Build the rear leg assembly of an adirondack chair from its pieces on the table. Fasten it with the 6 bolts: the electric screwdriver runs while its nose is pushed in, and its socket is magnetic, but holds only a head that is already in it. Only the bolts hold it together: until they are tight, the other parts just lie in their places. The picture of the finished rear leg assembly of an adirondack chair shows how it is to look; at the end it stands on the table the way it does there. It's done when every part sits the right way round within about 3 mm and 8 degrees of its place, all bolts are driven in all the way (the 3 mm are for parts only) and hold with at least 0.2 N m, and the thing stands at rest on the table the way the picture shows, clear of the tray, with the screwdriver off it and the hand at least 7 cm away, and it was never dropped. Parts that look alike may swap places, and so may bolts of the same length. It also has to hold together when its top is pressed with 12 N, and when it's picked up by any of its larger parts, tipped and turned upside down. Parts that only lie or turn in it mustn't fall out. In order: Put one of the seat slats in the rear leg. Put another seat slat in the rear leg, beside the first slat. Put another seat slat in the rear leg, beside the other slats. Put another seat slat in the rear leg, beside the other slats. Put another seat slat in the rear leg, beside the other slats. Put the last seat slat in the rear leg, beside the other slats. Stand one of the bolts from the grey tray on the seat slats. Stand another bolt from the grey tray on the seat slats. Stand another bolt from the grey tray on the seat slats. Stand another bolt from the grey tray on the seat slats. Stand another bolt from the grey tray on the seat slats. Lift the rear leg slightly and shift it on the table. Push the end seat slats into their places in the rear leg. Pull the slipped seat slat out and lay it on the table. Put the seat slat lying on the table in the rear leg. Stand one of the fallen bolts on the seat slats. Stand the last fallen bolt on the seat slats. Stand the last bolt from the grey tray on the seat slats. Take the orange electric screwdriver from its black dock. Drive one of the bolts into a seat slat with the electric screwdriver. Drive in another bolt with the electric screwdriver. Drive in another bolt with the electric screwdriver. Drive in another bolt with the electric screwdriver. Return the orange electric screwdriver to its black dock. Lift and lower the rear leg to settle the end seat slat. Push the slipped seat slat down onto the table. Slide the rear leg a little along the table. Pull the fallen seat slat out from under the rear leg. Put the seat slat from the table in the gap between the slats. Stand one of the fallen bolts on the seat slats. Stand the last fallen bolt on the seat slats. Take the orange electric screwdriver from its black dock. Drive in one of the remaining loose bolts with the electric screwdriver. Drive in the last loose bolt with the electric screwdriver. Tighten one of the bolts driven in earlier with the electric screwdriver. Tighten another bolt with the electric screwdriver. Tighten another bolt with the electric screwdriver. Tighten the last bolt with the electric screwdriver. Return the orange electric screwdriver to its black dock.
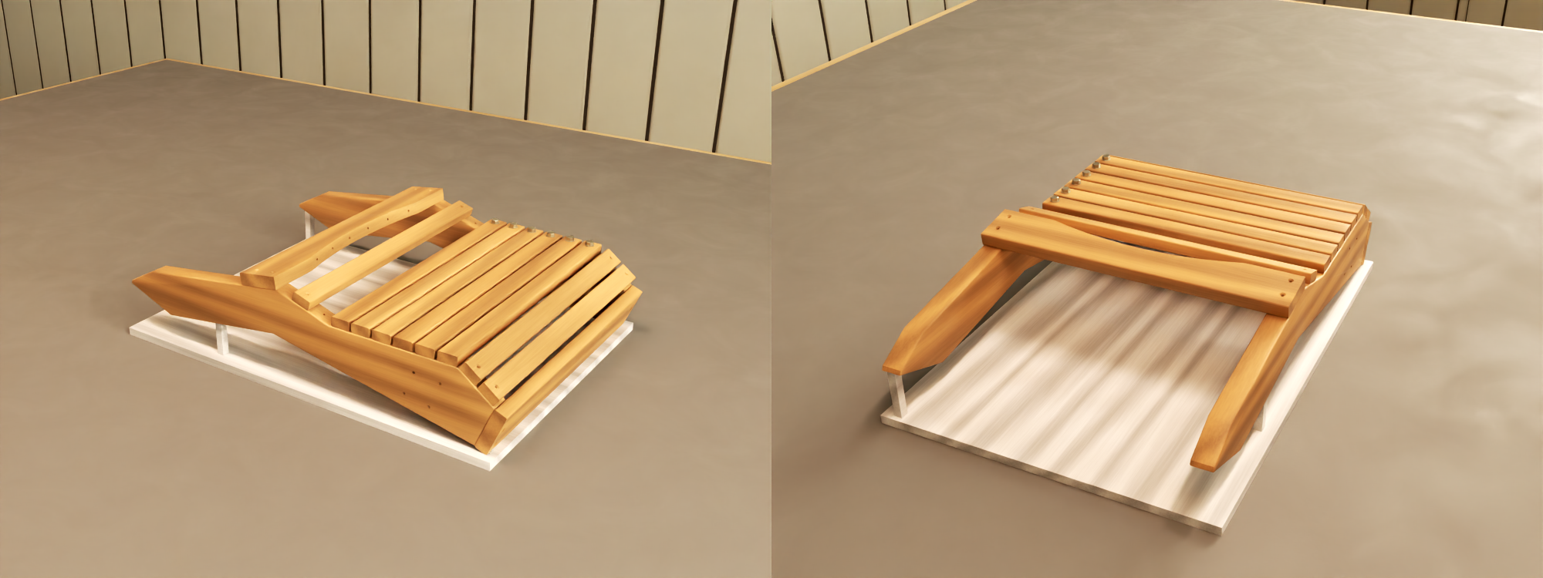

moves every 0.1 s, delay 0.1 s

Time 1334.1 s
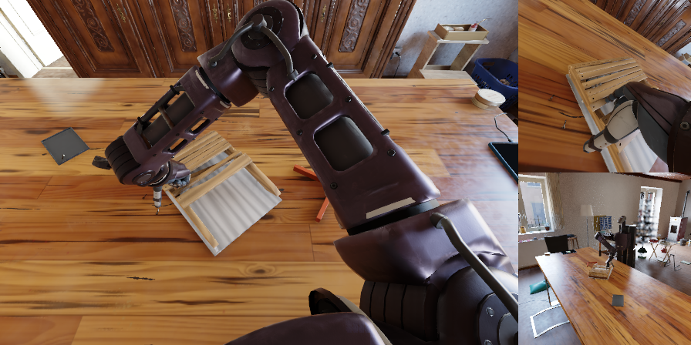C554 R448616321479597485528521594053t513495605i513583605m505536562r491534555l482533550e507535321 E476553

hold
R500501499
R500501499
hold
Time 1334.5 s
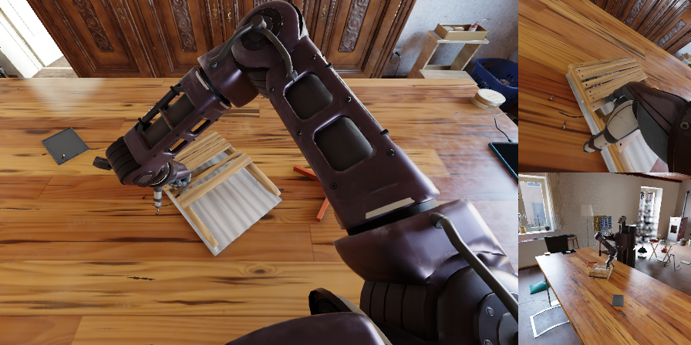C554 R448616322479597485528521594053t513495605i513583605m505536562r491534555l482533550e507535321 E476553

R499501499
R499501498
R500499499i500501500
R500499499
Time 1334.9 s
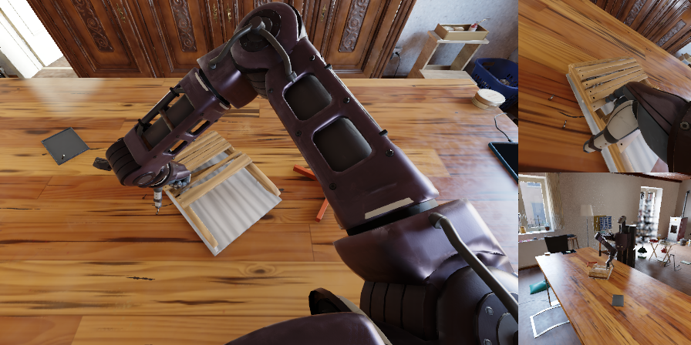C554 R447616321479597485528521594053t513495605i512584605m505536562r491534555l482533550e506535321 E476553

hold
hold
Ri500499500
hold
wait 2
